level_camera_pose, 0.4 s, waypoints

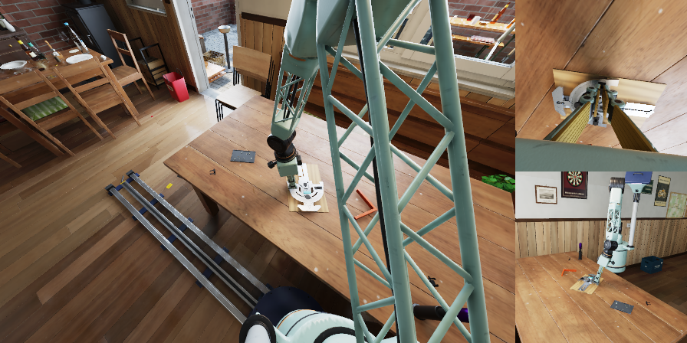R 185 763 488, 28 96 0, 2 0 100, 6. Base. Head 34 53. Camera 1576, 0 80 60, 100 0 0
R546691372528596500502500600006 B500500500 E500500

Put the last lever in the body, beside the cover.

R546692372528596499502500600000
